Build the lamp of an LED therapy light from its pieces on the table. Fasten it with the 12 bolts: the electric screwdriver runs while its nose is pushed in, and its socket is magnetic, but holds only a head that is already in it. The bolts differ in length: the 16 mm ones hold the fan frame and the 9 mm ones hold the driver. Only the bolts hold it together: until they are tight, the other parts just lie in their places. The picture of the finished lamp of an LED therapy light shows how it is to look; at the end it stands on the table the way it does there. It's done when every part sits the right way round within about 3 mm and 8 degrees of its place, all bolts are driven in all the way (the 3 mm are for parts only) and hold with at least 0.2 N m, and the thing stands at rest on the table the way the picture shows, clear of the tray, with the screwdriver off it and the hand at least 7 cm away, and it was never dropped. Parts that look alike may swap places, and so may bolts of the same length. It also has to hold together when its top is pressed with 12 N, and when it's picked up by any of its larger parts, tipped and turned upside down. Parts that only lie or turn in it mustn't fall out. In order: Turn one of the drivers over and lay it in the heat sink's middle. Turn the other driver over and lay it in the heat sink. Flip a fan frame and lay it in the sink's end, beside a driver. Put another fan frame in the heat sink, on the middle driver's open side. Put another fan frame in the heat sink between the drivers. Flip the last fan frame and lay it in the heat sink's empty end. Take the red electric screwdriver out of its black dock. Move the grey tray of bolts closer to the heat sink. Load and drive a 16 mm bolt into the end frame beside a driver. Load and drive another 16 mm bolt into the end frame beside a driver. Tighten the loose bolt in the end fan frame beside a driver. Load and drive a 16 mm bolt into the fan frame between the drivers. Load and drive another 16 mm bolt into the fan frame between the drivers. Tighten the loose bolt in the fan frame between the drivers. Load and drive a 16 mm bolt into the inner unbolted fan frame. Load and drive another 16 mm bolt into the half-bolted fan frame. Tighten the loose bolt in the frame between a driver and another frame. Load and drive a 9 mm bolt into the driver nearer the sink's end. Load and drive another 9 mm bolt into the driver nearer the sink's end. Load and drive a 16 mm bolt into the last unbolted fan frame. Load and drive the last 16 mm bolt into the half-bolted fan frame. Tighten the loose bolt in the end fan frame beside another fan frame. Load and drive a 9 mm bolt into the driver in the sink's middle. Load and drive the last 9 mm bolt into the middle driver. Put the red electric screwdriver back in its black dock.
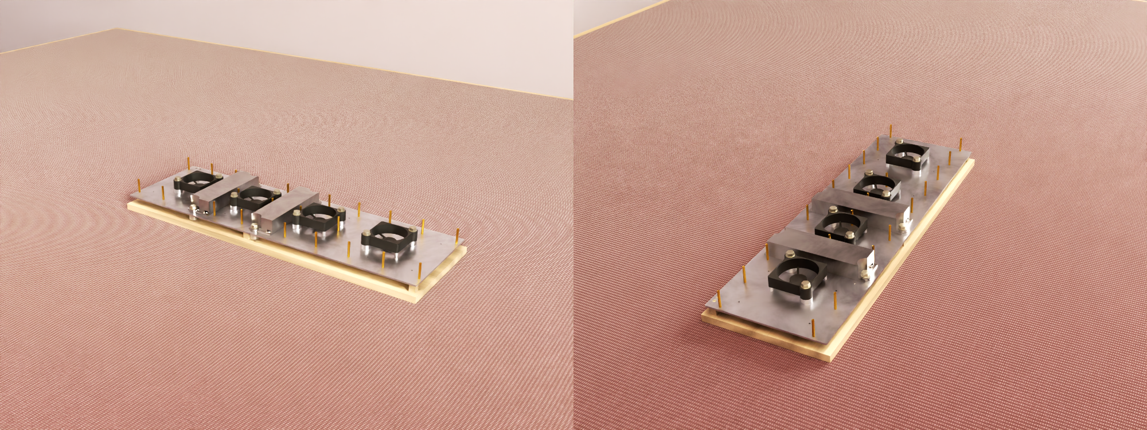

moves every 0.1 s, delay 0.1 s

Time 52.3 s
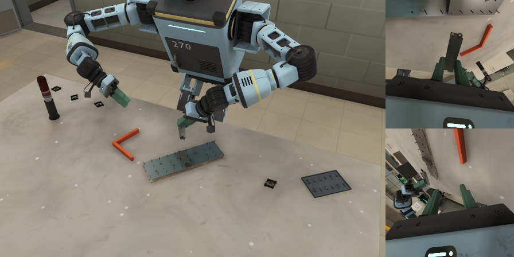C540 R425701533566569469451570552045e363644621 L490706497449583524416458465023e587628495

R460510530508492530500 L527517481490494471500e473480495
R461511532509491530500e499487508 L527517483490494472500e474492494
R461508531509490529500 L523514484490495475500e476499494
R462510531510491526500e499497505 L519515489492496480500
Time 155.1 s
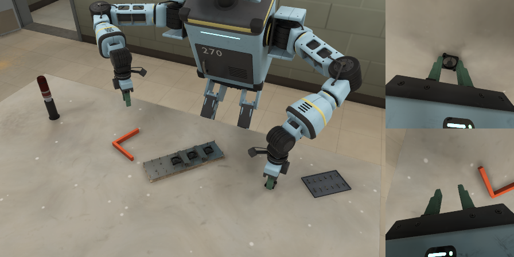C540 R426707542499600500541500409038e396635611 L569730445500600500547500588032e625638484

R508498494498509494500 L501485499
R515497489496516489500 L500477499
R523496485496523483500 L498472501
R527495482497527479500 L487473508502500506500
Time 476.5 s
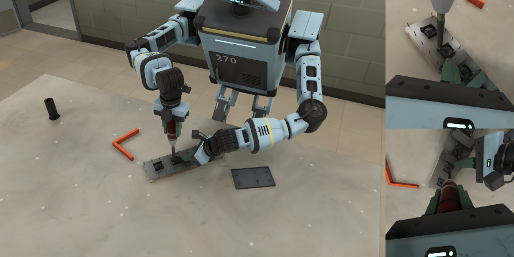C540 R480687466499600500591501459036e447643535 L490722470433568530540500591000e601674474

R506483505499501498500 L518484496507490490510
R512483511498501496500 L530494497513481482500
R519487518497502494500 L536499496515475479500
R526491523497503492500 L539501495515472478500
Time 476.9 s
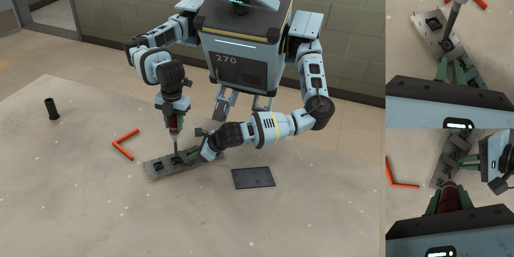C540 R484680470503600497591496458036e444642537 L500717469440576527520482596014e609665471

R529493524497504491500 L540501495515470478500
R529493523497504490500 L540501496514469478500
R529494524497503490500 L539501495512468479500
R528494525497503490500 L539501494510467479500
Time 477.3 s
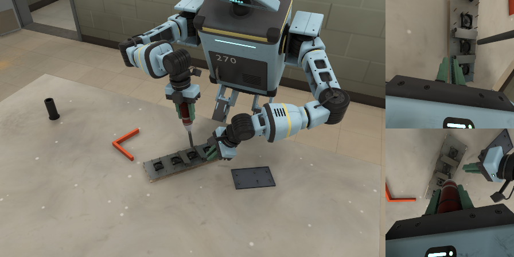C540 R496678480516598491587481454036e439646541 L517717466456588520468464588010e617657469

R529494526497503490500 L539502495508466480500e514481499
R529493526497504490500 L539502495506465481500
R529493525497504490500 L539501495505465482500
R528494523497503491500e495506506 L539501495503464482500
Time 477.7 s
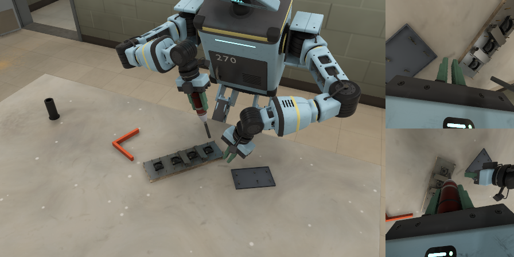C540 R509675491530594485580467451036e436650545 L534718464475596511420473554010e624650469

R526494522498502491500 L539500494501463483500
R522495521498502492500 L538501495499465485500
R519496518498502493500 L533507496498470488500
R515495514499502494500 L525511497497477491500
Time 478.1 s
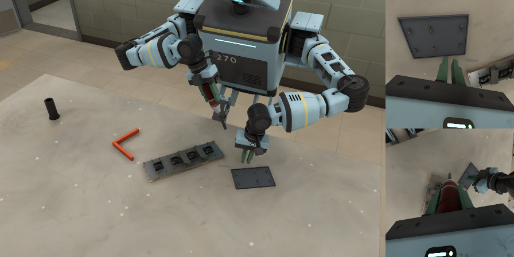C540 R520673500541589480574455450036e434653547 L551718461494600503400494505010e630647470

R511496509500501496500 L513513499499487495500
R507497505499500497500 L504511500500496498500
L501507500
R500499501 L500504500
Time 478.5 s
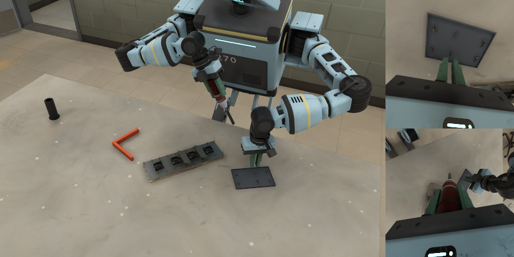C540 R524672503546586479570450449036e435654547 L556723461500600501401500489010e630649471

hold
L500502500
hold
hold
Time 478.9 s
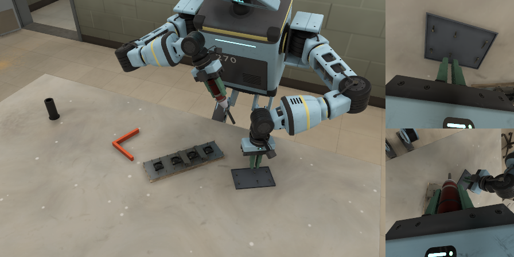C540 R524672504546586479570450449036e435654547 L556724461500600501401500489010e630649471

hold
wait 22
L500502500e498497499
L500505500499500499500
L500505501
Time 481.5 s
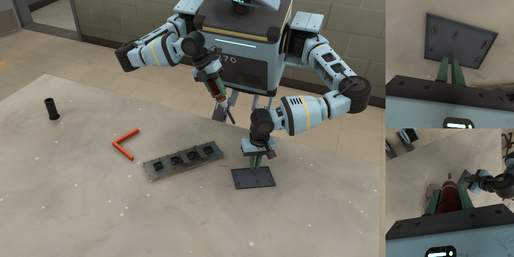C540 R524672504546586479570450449036e435654547 L556725461500600501401501489010e629649470

L500505501
L501505501500501500500
L501506501
L500506500
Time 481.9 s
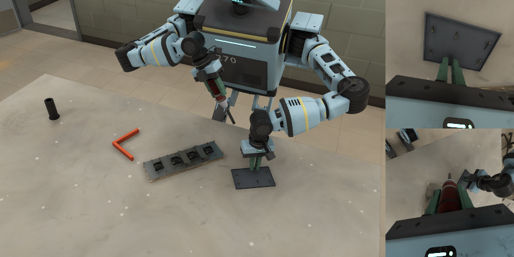C540 R524672504546586478570450449036e435654547 L556727461501600500401501490010e629650470

L500505500
L500505500
L500504500
L500502500
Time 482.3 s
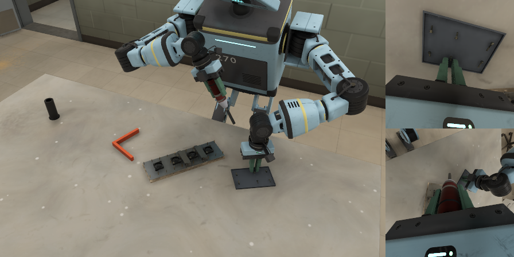C540 R524672504546586478570450449036e435654547 L556730461501600500401501490010e629651470

L500501500
L500500500
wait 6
L500500500500500500490
hold
hold
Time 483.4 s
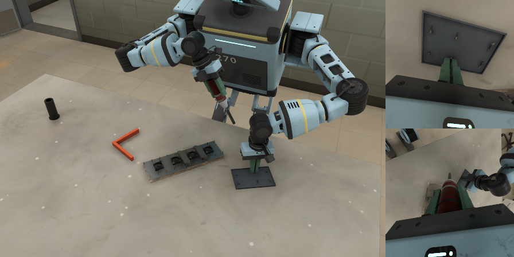C540 R524672504546586478570450449036e435654547 L556730461501600500401501490002e629651470

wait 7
L500499500
L500492500
L501484500
L500475502500502501500
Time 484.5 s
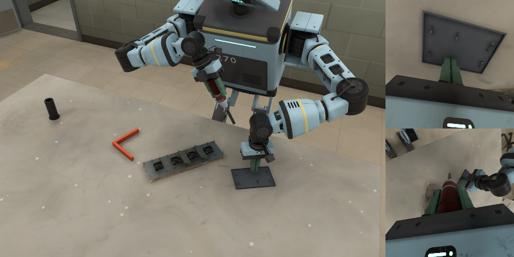C540 R524672504546586479570450449036e435654547 L556727461501600500401501490002e629649470

L499470504501506502500
L498477509502518506500
L496489516503529511500
L495496519502534514500
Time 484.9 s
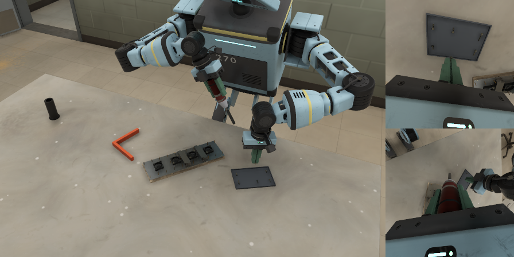C540 R524672504546586478570450449036e435654547 L556717464495600503401494509002e635647472

L494497520501535515500e520502507
L495497521499535516500
L495496520497535517500
L495496520496534517500
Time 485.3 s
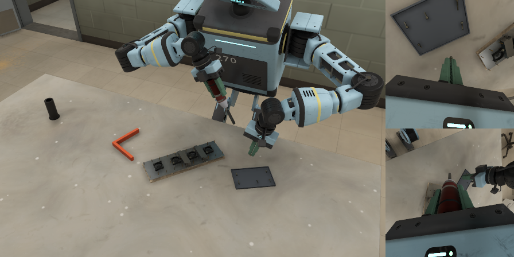C540 R524672504546586479570450449036e435654547 L553716473476596511422474557002e643648475

L495496520494533518500
L496495520492532519500e518503510
L496495520491532519500
L495495520489531520500
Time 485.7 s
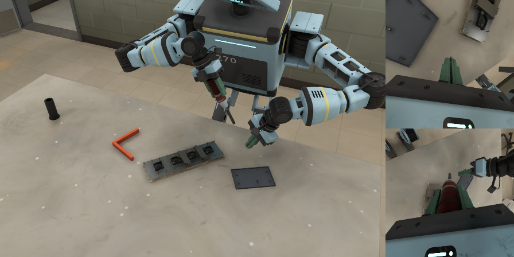C540 R524672504546586479570450449036e435654547 L551714482458589518468466588002e651650479

L495495520488530521500
L496495520487529521500
L495495519485528521500
L491491519487523519500
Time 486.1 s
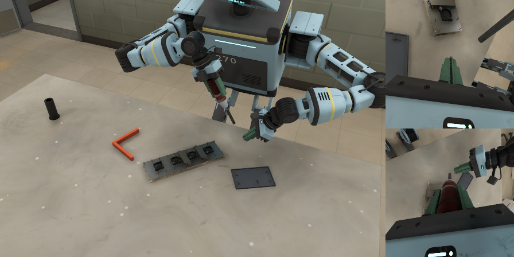C540 R524672504546586478570450449036e435654547 L549712490442577526519482597002e657654484

L487487518490516514500
L487488513494509508500
L490492507e494497496
L495496503499501501500
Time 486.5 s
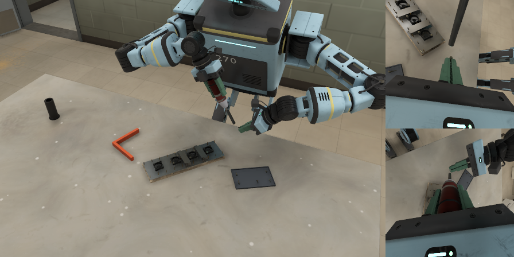C540 R524672504546586479570450449036e435654547 L544707497434569529540499592002e656655483

L497498502
L498499501
L498498500
hold
